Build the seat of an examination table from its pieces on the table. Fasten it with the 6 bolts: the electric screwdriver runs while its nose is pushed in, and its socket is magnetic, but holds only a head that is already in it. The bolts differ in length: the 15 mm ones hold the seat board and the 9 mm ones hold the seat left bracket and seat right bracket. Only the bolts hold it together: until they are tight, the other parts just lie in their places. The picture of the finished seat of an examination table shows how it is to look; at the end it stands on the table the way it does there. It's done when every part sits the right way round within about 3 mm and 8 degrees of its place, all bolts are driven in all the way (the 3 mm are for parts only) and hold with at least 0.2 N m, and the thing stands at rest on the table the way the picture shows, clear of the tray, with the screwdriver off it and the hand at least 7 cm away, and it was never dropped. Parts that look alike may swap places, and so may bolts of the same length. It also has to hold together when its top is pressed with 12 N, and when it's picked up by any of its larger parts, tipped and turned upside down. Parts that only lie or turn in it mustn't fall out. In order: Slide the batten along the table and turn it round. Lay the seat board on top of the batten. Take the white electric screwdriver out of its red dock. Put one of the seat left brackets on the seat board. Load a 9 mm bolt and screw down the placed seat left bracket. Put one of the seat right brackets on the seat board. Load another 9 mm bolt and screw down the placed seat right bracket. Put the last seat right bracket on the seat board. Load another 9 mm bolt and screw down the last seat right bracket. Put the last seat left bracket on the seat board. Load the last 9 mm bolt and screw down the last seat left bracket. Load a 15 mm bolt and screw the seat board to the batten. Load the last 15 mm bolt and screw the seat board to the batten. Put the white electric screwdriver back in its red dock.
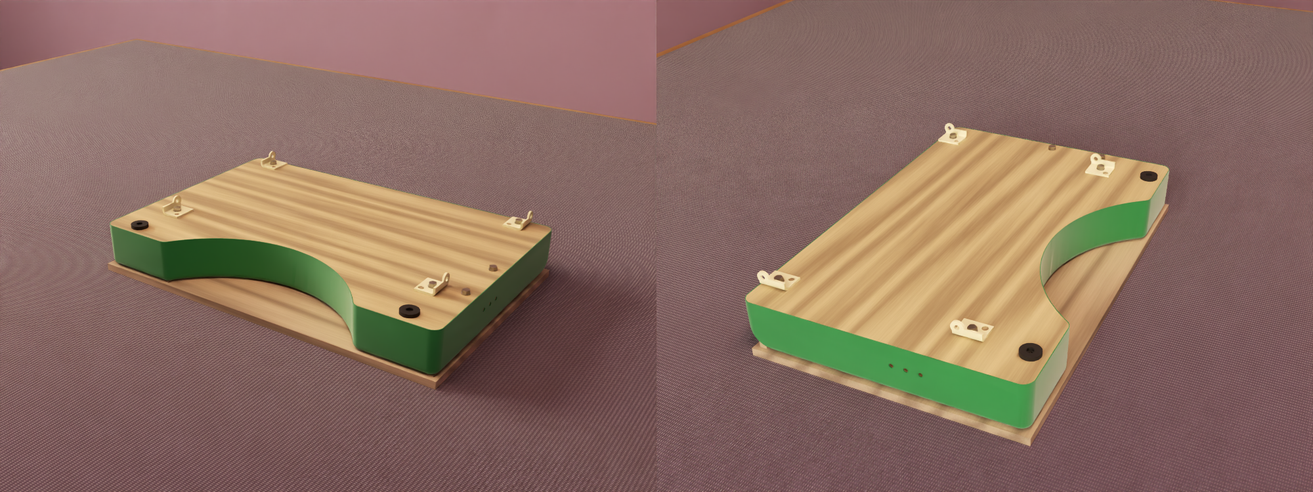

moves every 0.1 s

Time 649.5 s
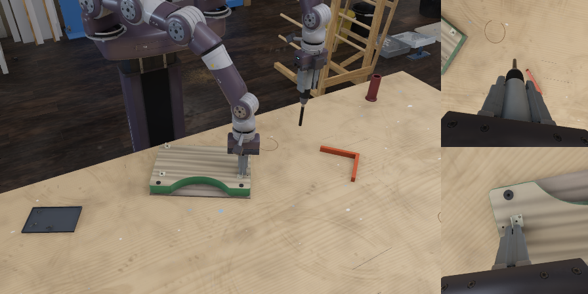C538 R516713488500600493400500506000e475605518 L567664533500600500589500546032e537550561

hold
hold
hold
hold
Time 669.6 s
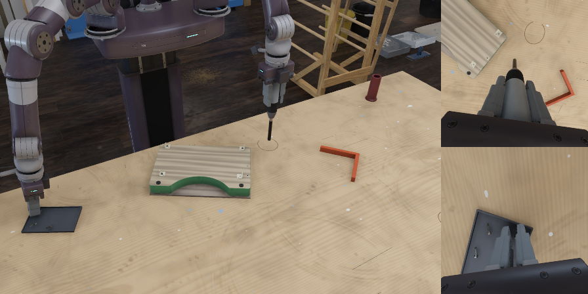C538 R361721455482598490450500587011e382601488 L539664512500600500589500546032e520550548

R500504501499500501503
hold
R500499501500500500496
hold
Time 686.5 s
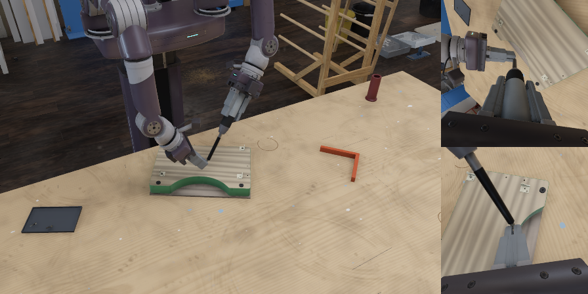C538 R486701484559579517533496406002e443589492 L506670501456578454574560531032e520560550

hold
R500498503
R500498503
R500498503
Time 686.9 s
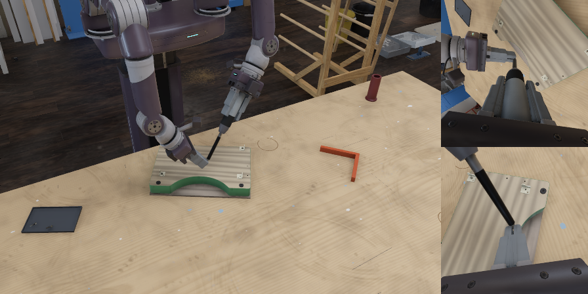C538 R487701485559579517533496406002e443588492 L506669501456577455574560531032e520560550

R500498503498498499500
R500498503494495498500
R500498502492493497500
R500498501491492497500
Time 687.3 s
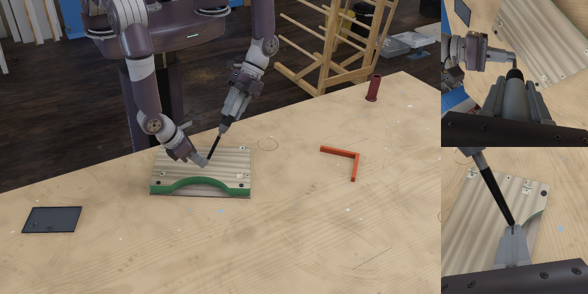C538 R487701485559579514538488408002e443588493 L506669502456578455574560531032e520560550

R500498500491493496500
R501497499492493496500e501500498
R501497500495495498500
R501497501498498499500
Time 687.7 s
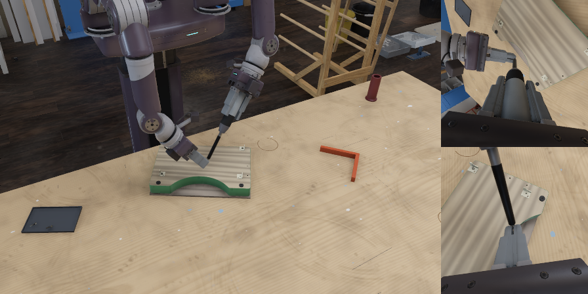C538 R487701484561579511545477414002e444588492 L506669501456578455574560531032e520559550

R501498501 L499500500503493503500
L499500500508484508500
L499500500511479512500
L499500500512478513500
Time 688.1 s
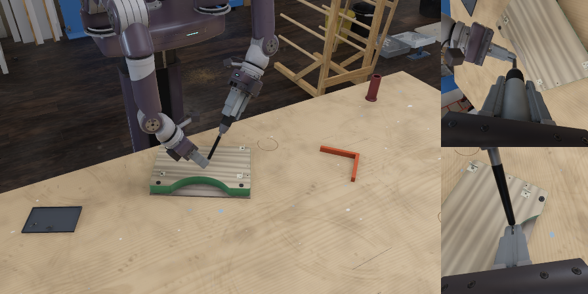C538 R487701484561579510545476414002e444588492 L506669501456578455560562550032e520559549

L499500500512478513500
L498500501512478512500
L498500501512478512500
L499500501512478513500
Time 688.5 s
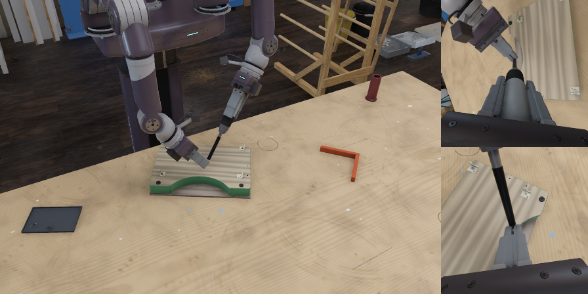C538 R488700484561578511545476414002e444588492 L506669502457578455527559576032e521558548

L500499500512478513500
L500500500512478512500
L500499501512479512500
L500499502511479512500
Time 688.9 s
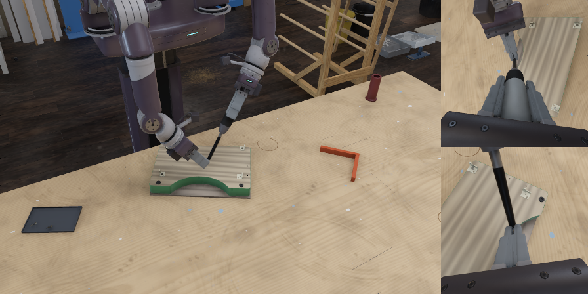C538 R488700484561578511545476414002e444588492 L506670502457579456490544589032e522558547

L499499501508485508500
L499498501504494503500
hold
hold
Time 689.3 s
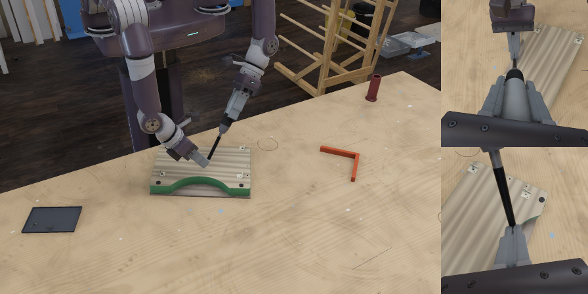C538 R488700484561578511545476414001e444588492 L506669502457579456474536590032e522558546

L500499501
hold
hold
hold
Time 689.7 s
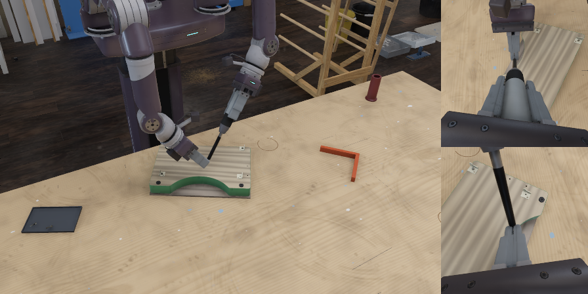C538 R488700484561578511545476414001e444588492 L506670502456579456475536590032e522558546

hold
hold
hold
hold
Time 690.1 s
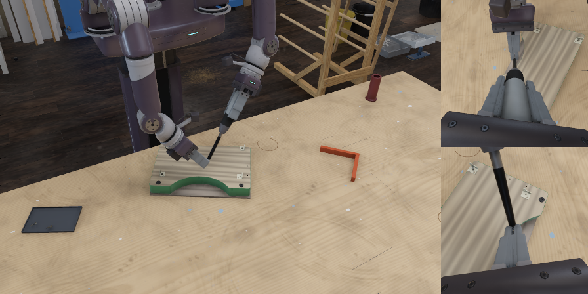C538 R488700484561578511545476414002e444588492 L506670502456579456475536590032e522558546

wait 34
R499499501500500500514
R499499501500500500510
hold
hold
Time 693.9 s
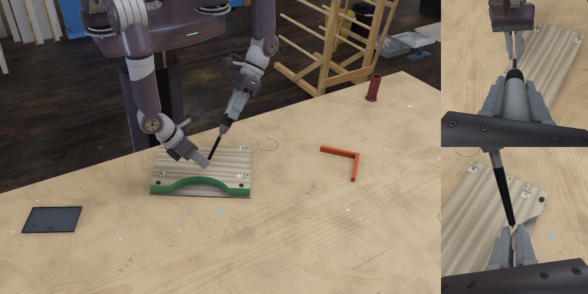C538 R487700484561578511545476414012e444588492 L506670502457579456475536590032e522558546

L500497502
L505490504499500499500
L509483506499502497500
R500499502 L508487501500510491500
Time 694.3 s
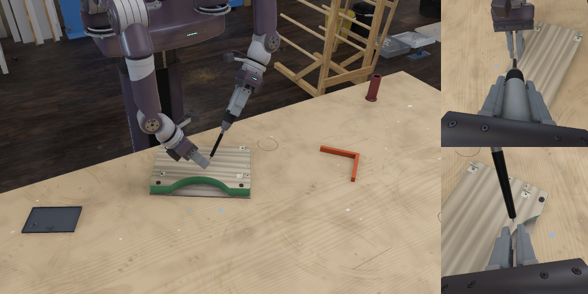C538 R488700484561578511545476414012e444588492 L508666503458580456477537590032e522555549

R498499501499499500500 L506495493500518484500
R489497496498496501500 L504499487500522481500
R482496493498491501488 L504500484500523480500
R494501501497485502500 L503501483501524481500
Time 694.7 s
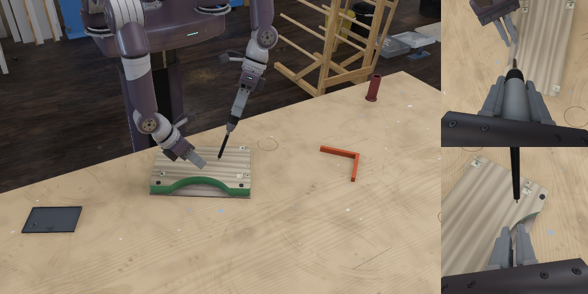C538 R484700482560579513551475418010e441587491 L511666498469590469515537592032e516552546

R511509513495481502500 L503501483502525482500
R524515521495481502500 L505500484503526483500
R527516523496484501500 L506499485504526484500
R521512519498489500500 L506500485505527485500
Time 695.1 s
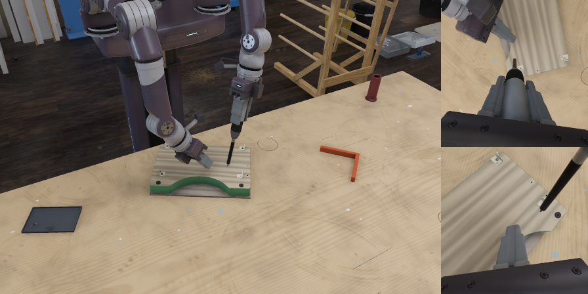C538 R492705489553582523572472436000e449592494 L512667491483597483557524579032e511554540

R513507512499493500500 L505500484506528486500
R508504507499496500500 L504501485507527487500
R504502504499498500500 L504502488507523489500
R502500502 L502505492504515494500
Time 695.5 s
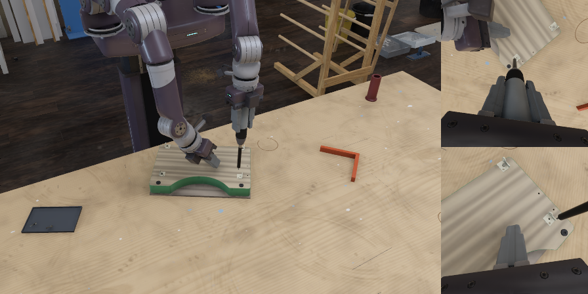C538 R496708493550582526576472442000e453595496 L515668484499600497586503551032e506560534

L500508496502507498500
L500508499
L500506501
hold
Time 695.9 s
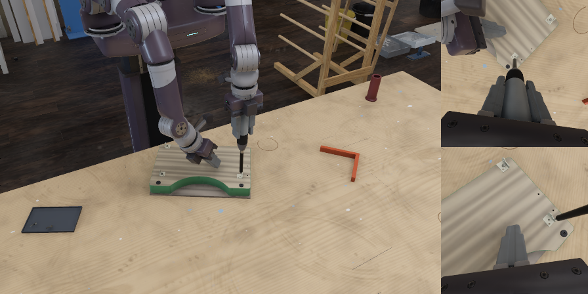C538 R496708493551582526576471442000e453595497 L515672483500600499589500546032e505565532

hold
hold
hold
hold
hold
